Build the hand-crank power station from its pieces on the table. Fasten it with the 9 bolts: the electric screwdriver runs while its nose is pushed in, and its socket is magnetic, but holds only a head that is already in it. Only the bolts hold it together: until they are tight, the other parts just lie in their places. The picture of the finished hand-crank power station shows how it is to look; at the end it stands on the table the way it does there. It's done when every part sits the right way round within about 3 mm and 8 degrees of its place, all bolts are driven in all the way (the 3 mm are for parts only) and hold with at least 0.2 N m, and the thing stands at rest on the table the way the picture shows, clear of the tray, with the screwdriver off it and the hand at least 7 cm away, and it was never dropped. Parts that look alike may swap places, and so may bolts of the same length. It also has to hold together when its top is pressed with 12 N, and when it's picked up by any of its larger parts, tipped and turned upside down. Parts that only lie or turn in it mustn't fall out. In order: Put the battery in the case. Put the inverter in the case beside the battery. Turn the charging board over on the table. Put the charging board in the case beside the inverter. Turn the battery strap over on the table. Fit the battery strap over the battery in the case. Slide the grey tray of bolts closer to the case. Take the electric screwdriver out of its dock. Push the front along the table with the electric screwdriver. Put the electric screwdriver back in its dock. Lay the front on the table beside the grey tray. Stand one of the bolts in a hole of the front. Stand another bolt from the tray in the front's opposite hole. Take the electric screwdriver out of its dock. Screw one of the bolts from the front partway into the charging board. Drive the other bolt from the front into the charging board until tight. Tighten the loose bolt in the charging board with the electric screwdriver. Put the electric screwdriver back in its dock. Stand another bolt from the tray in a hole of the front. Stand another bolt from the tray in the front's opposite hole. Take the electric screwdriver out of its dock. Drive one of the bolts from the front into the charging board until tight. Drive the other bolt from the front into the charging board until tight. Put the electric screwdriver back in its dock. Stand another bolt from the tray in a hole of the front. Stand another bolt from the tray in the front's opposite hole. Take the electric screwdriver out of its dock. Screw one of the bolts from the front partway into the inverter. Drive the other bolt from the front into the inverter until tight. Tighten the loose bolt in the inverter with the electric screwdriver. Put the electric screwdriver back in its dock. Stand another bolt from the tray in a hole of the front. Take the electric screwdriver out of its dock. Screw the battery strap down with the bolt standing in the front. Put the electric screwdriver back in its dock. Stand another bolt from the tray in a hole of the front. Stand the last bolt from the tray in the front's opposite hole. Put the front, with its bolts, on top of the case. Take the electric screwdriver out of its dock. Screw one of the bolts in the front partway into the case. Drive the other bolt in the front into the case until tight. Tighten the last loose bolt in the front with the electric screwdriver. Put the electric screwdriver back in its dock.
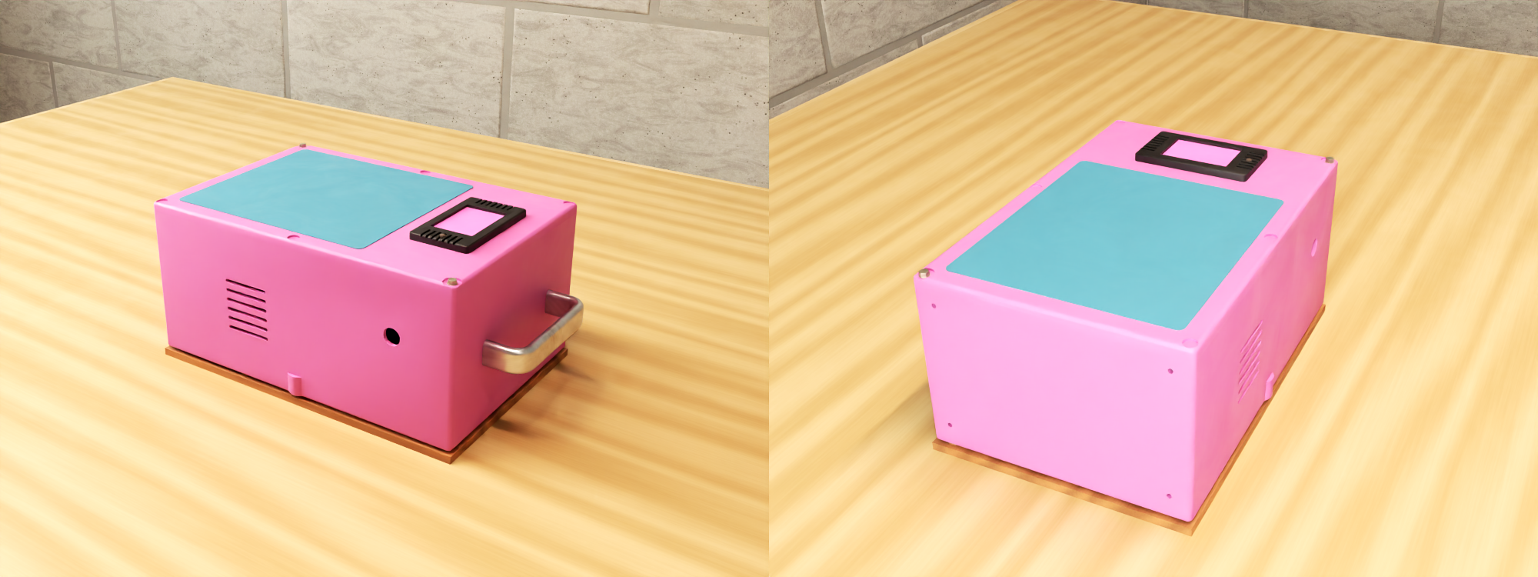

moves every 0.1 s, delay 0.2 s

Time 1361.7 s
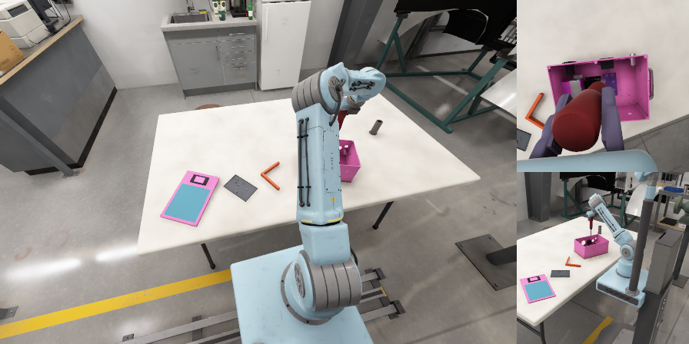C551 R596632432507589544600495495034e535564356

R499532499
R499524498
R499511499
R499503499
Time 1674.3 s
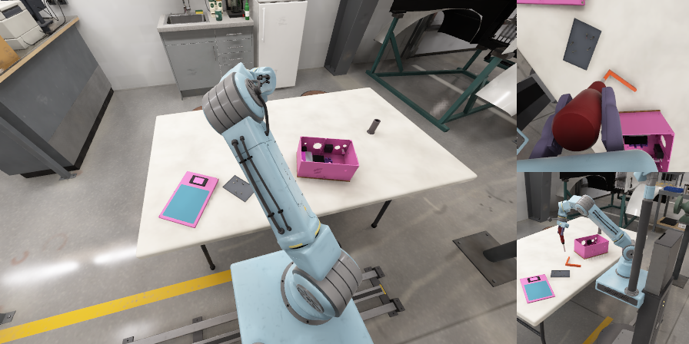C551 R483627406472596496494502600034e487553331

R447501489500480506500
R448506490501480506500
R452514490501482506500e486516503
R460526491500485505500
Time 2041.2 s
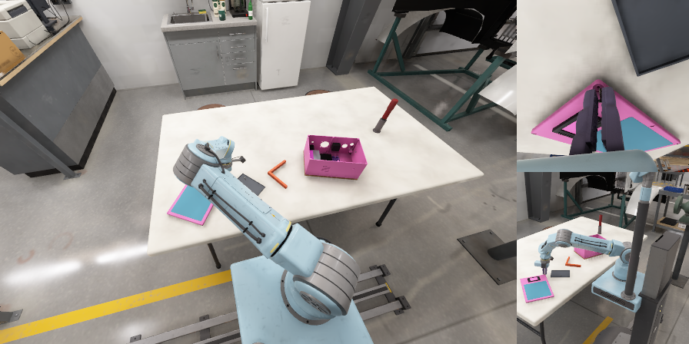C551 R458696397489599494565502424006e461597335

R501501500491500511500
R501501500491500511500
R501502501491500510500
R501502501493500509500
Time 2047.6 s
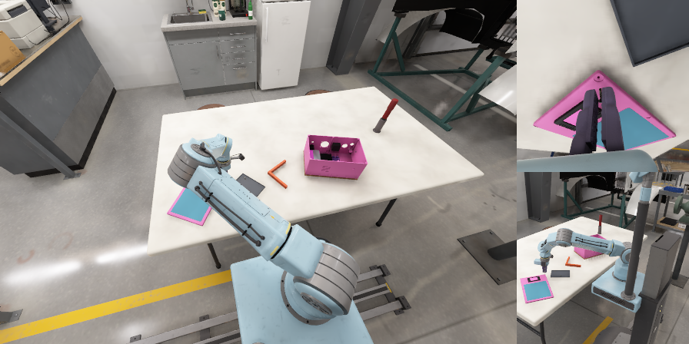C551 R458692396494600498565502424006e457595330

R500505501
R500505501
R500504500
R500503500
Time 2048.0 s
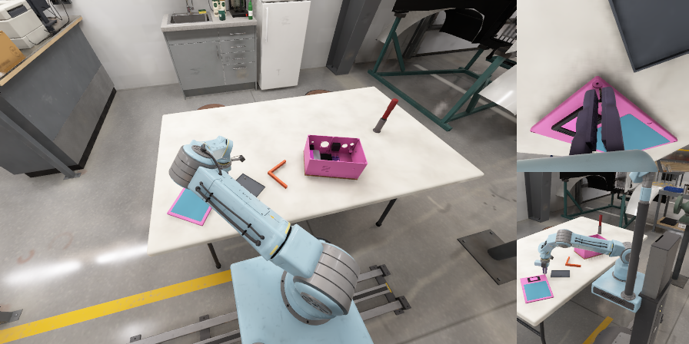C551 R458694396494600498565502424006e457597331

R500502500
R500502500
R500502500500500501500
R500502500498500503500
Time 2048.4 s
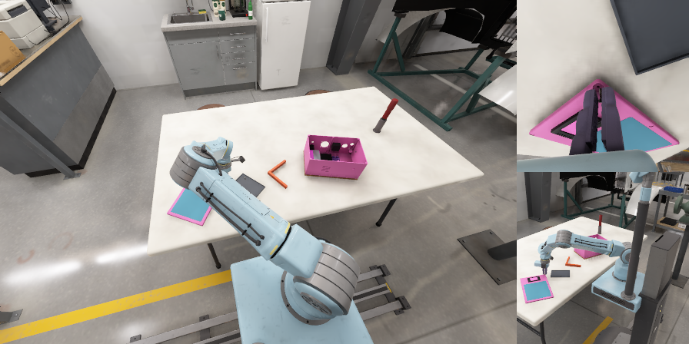C551 R458695396494600498565502424006e457597331

R500501500496500505500
R500501501494500507500
R500501501493500508500
R500501501492500509500
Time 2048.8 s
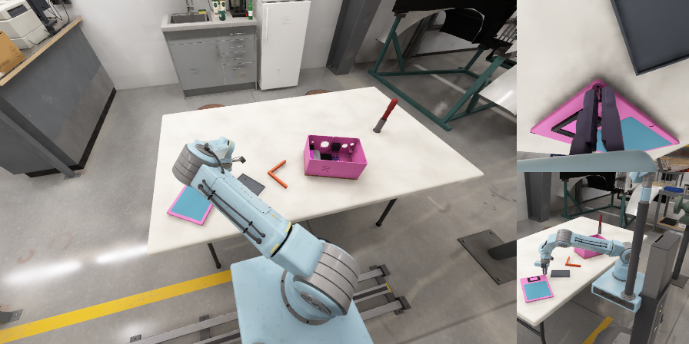C551 R458696396487599493565503424006e461597335

R500501500492500511500
R501501501491500511500
R500502502491500510500
R501503501492500509500
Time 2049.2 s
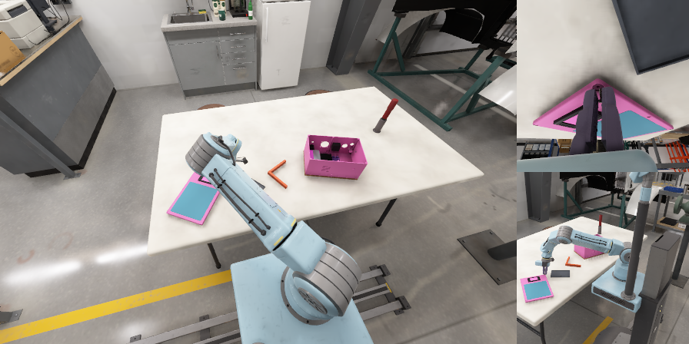C551 R458696397474595483564503423006e469596344

R501502500494500507500
R501502500497500505500
R501502500498500503500
hold
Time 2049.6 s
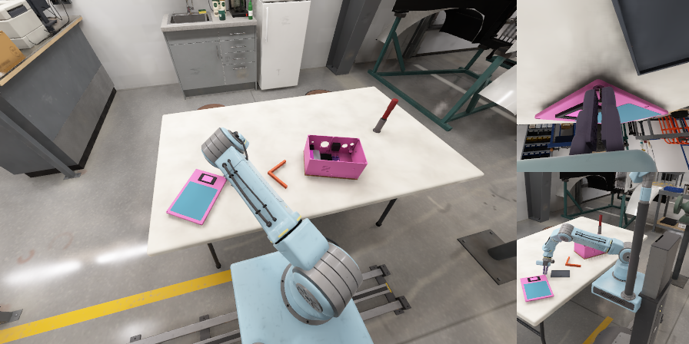C551 R459696397463589473564503423006e476598350

hold
hold
hold
hold
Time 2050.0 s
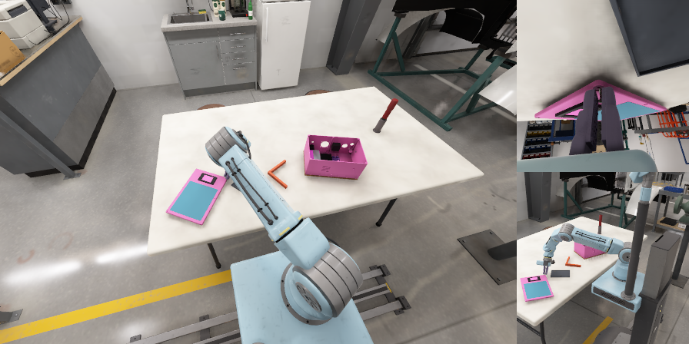C551 R459697397461588472564503423006e477598350

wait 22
R499500500
R499499500
R499497500
R500496500501500499500
R500495500503500496500
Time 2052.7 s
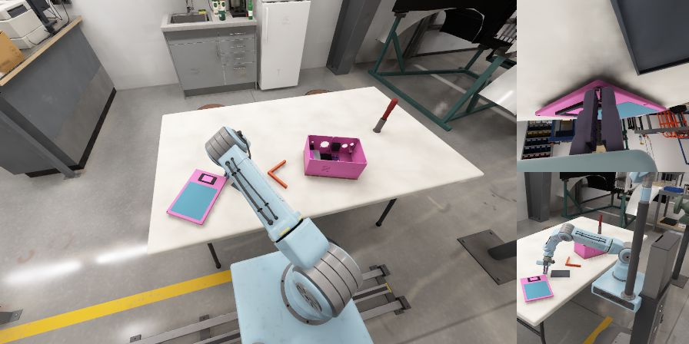C551 R459696397462588472564503423006e477597350

R500495500507500491500
R498493499510500487500
R498491499513500485500
R499491499513500484500
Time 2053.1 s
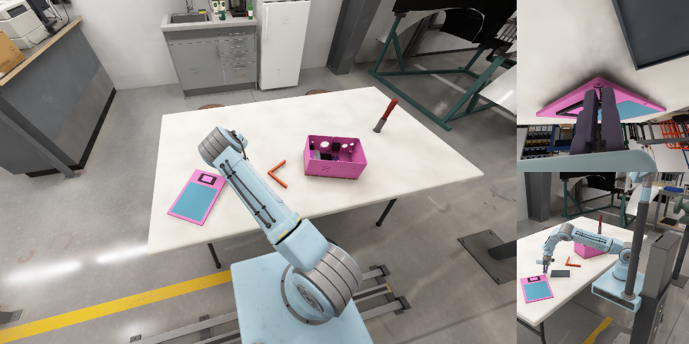C551 R459693397475595482564503423006e470594344

R499492499512500485500
R498494499510500488500
R499497499
R500499500502500498500
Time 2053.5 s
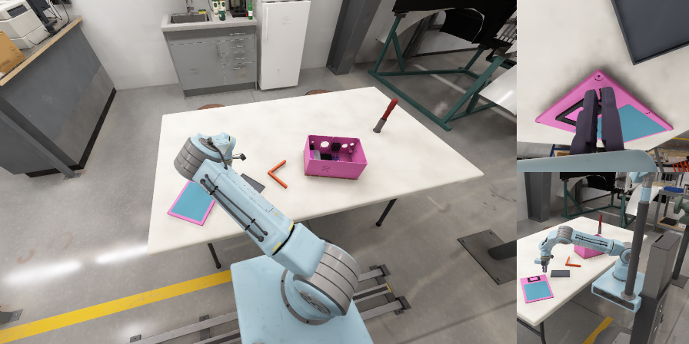C551 R458690396492600497564503424006e459593331

hold
hold
hold
hold
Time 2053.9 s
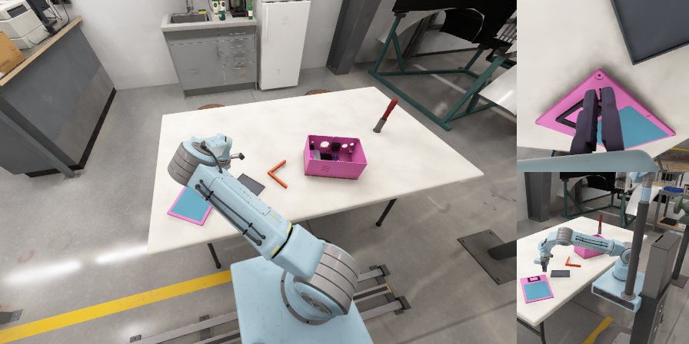C551 R458690396494600498565503424006e458593330

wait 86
R501502501
R501505501
R501506502500501500500
R501506502
R502505501500501500500
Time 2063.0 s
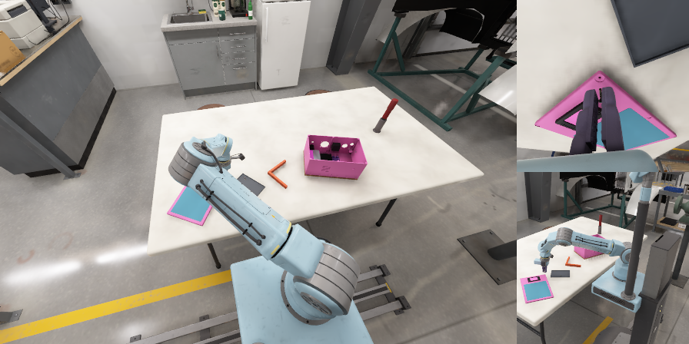C551 R458691397494600499564503423006e458594331

R502505501
R501505501500501500500
R500506501
R500505500
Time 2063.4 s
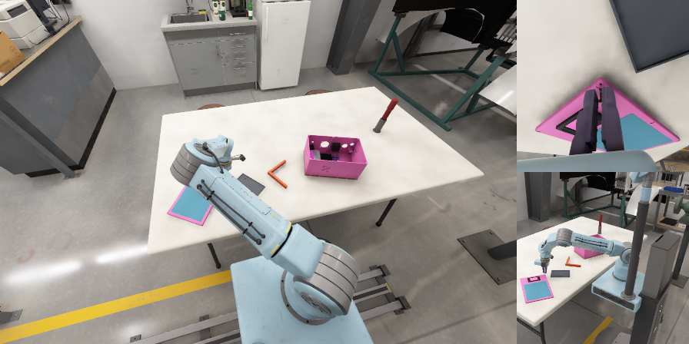C551 R459694397494600499563503422006e458596332

R500503500
hold
R499501500
R499502500499500501500
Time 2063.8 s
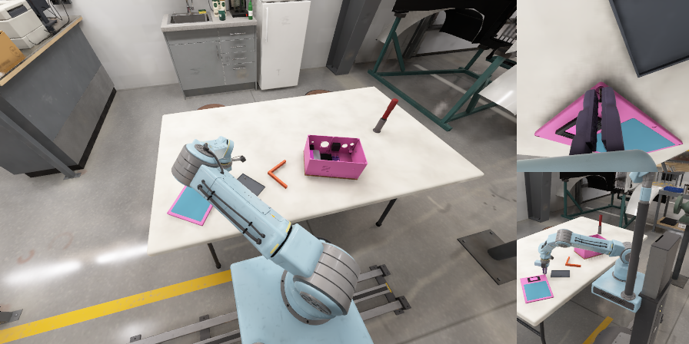C551 R459695398494600499563503422006e458597332

R500502499497500503500
R500502500496500505500
R500500502495500507500
R500500502493500509500
R501500501492500510500
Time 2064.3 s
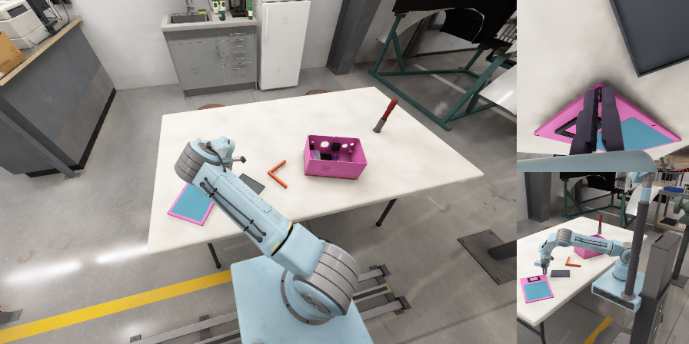C551 R459696397488599494563503422006e462596336

R502500501492500511500
R501500501491500511500
R501501501491501510500
R501502501493501509500
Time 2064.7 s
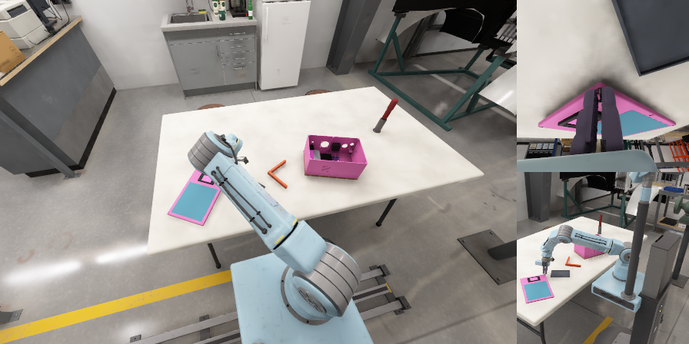C551 R459696398474595483563503422006e471596345

R501502500495500507500
R501501500496500505500
R501501500
hold
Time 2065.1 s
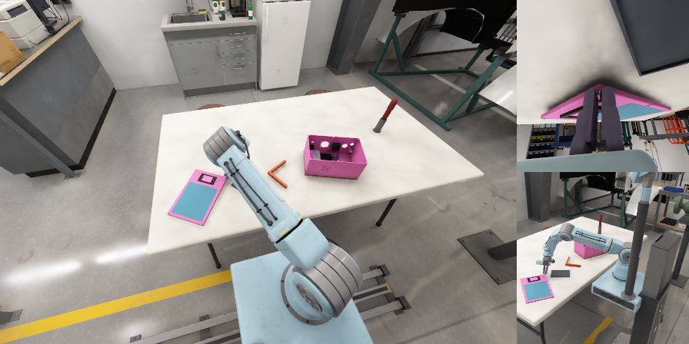C551 R459696398462589474562503422006e477597350

R501500500500500500500
hold
hold
hold
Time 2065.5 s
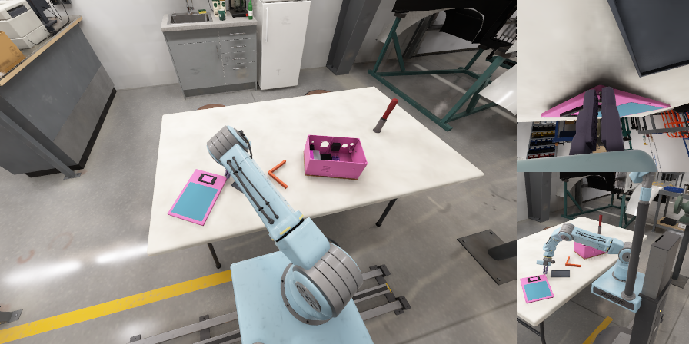C551 R460697398461588473562503421006e478598351

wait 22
R500500500500500500514
R500500500500500500505
hold
hold
hold
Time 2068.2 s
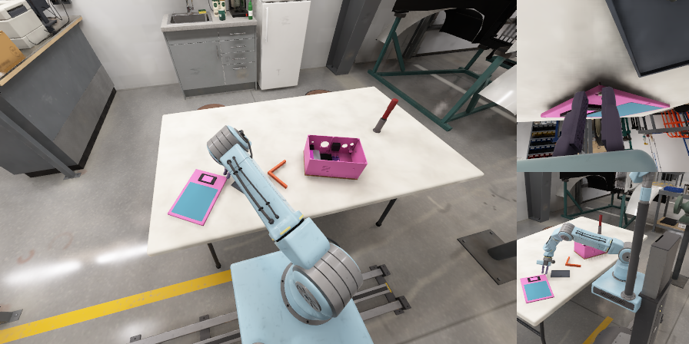C551 R460697398461588473562503421012e478598351

hold
hold
R501498500
R501496500
R502495500
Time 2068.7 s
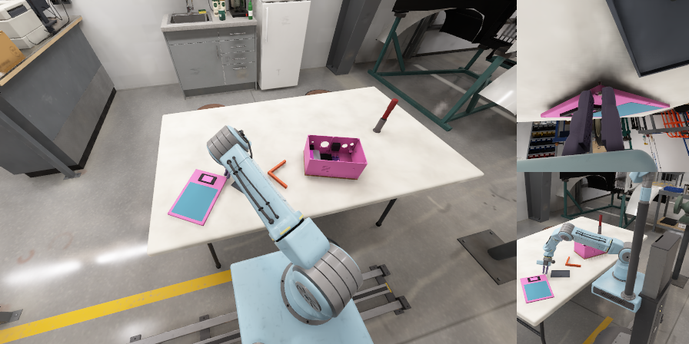C551 R460697398461588473562503421011e478597351

R502494501
R502492501e498496498
R501489501
R501486501
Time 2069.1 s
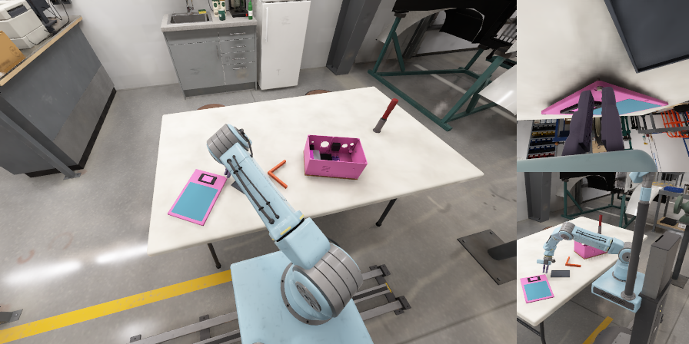C551 R460694398461588473562503421011e478595350

R501484501
R501489501
hold
hold
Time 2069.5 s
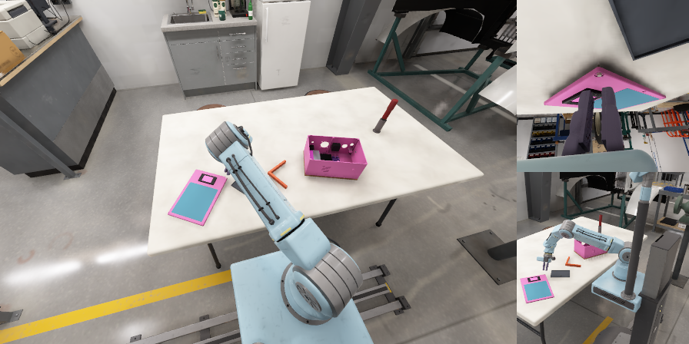C551 R461688399461588473562503421011e478592349

hold
hold
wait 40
R501499501500499500505
R509495505503497500500
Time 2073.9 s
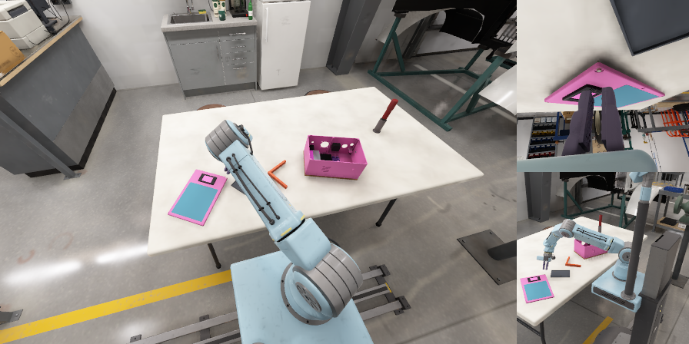C551 R461688399461588473562503421011e478592349

R518490510506495500500
R527484516508493499500
R533481520510491499503
R538478522512490499500
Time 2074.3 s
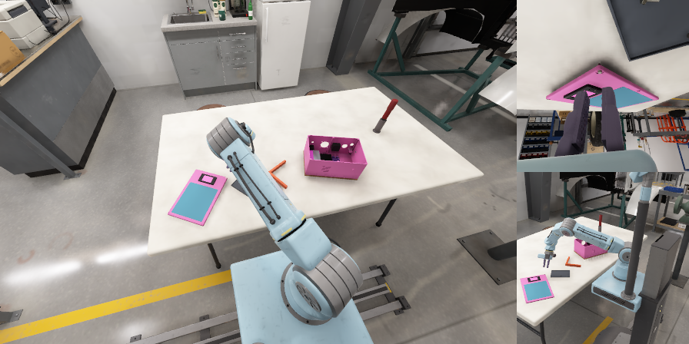C551 R468684403463590477567508426016e480589350

R540476522512489498505
R540477522512488497500
R541477524512488497504
R541477524511488497500
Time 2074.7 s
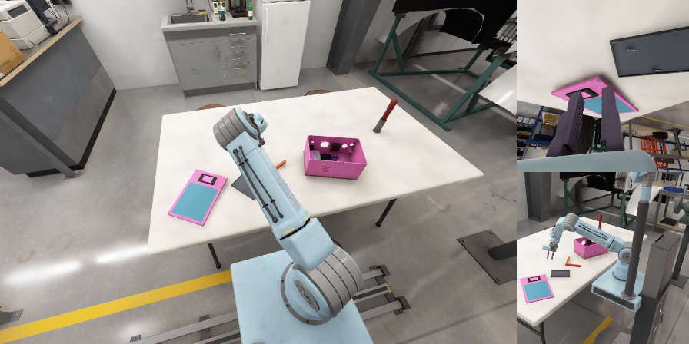C551 R487673413469595489580519443026e486582351

R542476525511489496504e515493505
R541476524511488496500
R540476524511488496505
R540476523511488496500
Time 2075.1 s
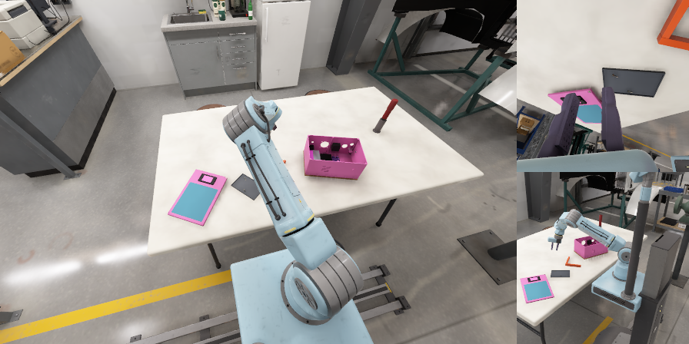C551 R505663424475597500590523462033e493579354

R539475523511488495504
R539475524511488494500
R539477524510488494504
R541477524510488494500
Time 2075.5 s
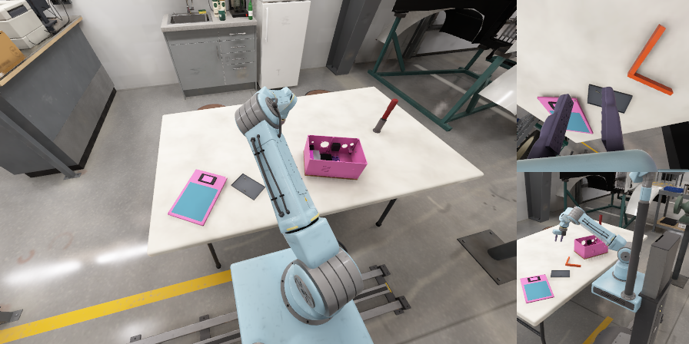C551 R520653433481598511596521480036e502576356

R540477522510488494505
R541476523510488493500
R541476525509489493504
R539476524509489493500
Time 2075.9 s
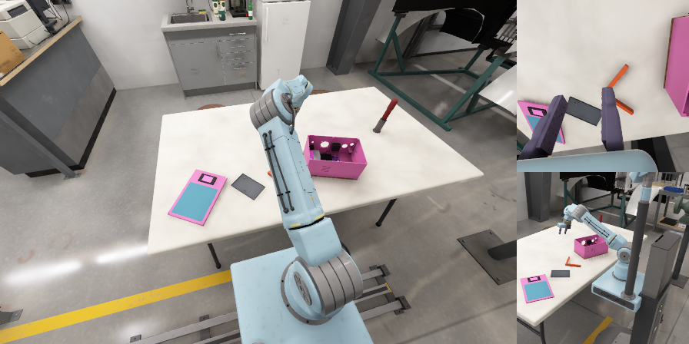C551 R537643443487597522599513500044e512575359

R535478520508490493500
R527482516506492494500
R519488512504494496500
R510494506503497498500
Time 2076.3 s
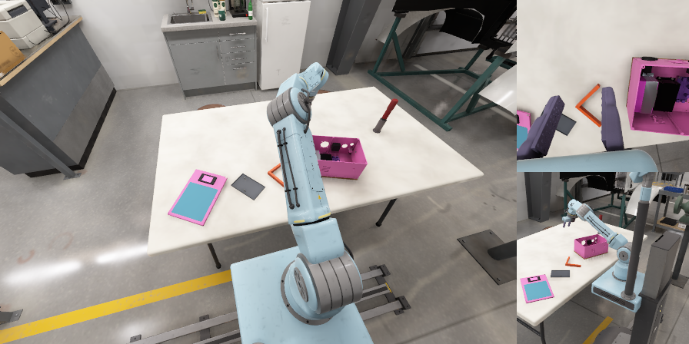C551 R552633452493595531599502516046e523576362

R503498502501499499504
hold
R500500500500500500500
hold
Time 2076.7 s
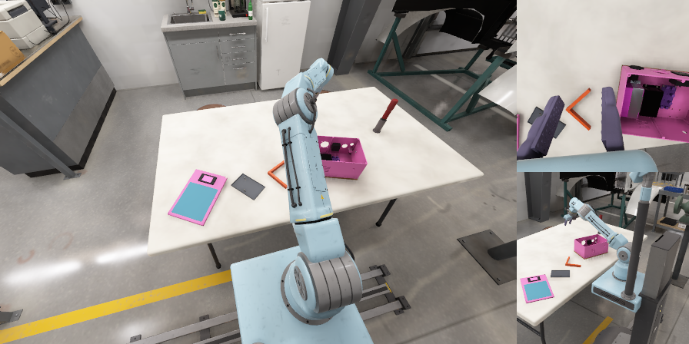C551 R555632453494594533598500519050e525576362

R500500500500500500497
hold
hold
hold
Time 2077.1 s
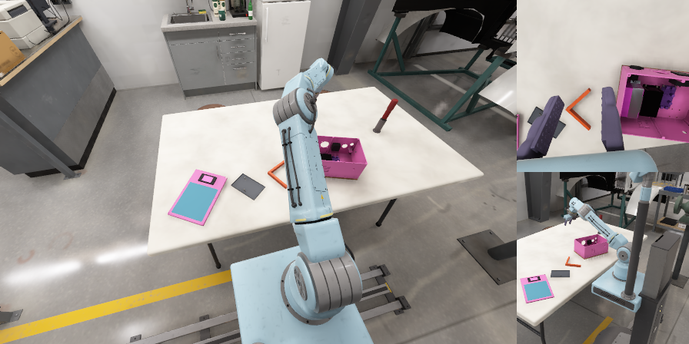C551 R555632453494594533598500519048e525576362

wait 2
B499496500
B499490500
R501500499 B500482500
B500475500
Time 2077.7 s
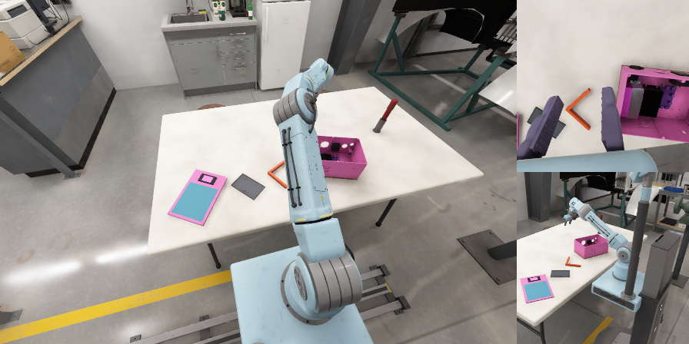C551 R555632453494594533598500519048e526576363

B500468500
B500462500
B499457499
B499452499
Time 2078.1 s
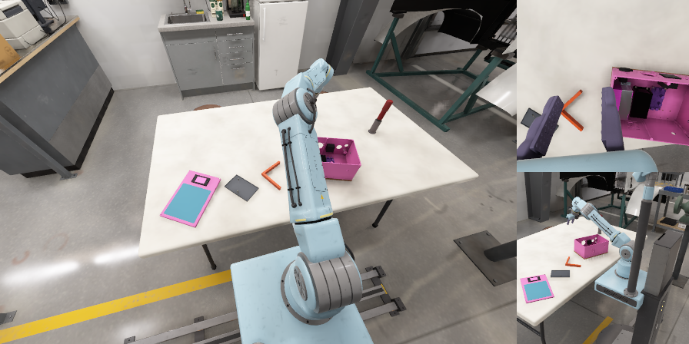C551 R555632453494594533598500519048e525576362

B500446500
B499441500
B499438500
B500436499
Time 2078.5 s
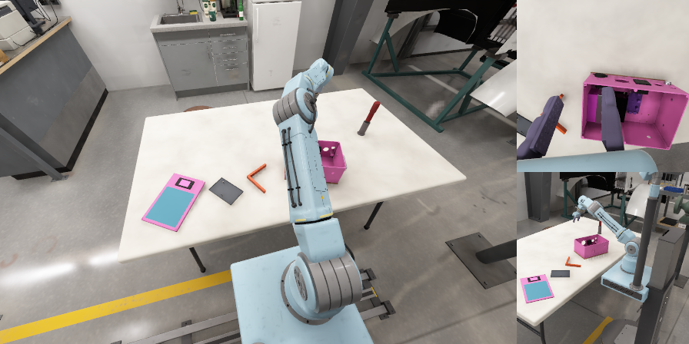C551 R555632453494594533598500519048e528576363

B499433499
B499431499
B500430500
B499430500
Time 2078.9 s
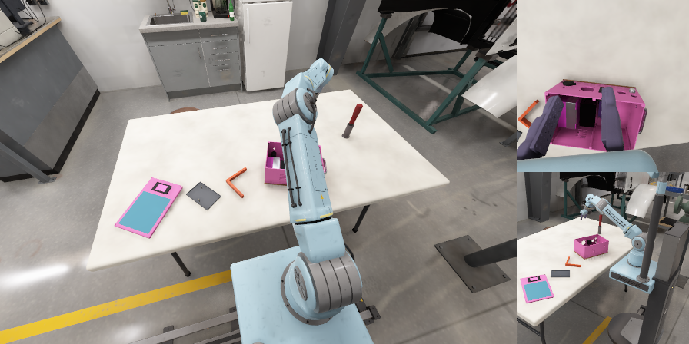C551 R555632453494594533598500519048e528576363

B499430500
B500430499
B500433499
B499435500
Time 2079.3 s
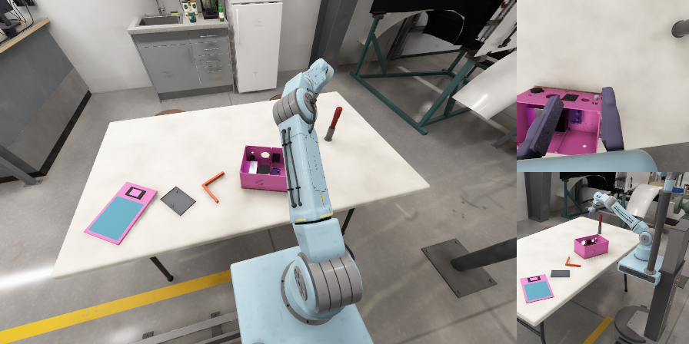C551 R555632453494594533598500519048e528576363

B499438500
B500442500
B500446499
B500451499
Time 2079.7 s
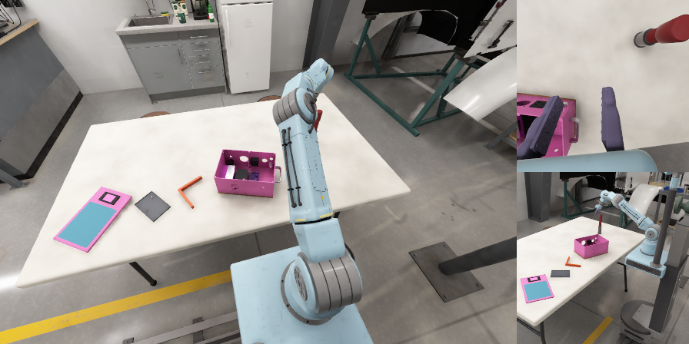C551 R555632453494594533598500519048e527576363

B500457500
B499464500
B499470500
B500476500
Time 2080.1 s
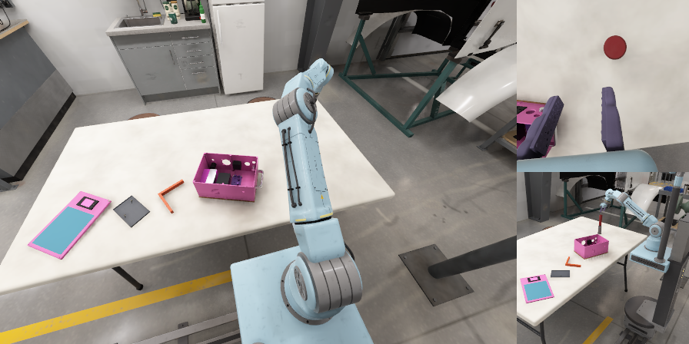C551 R555632453494594533598500519048e525576362

B501485500
hold
hold
hold
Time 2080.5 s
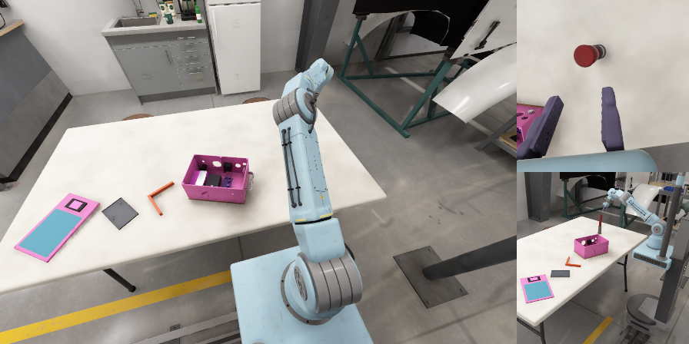C551 R555632453494594533598500519048e524576362

hold
hold
hold
hold
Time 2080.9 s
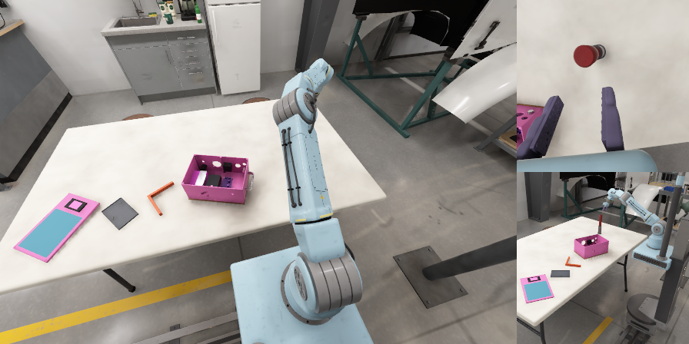C551 R555632453494594533598500519048e524576362

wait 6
R498506502502500501500
R495515504506500501500
R493522506508500501500
R494521507506499501500
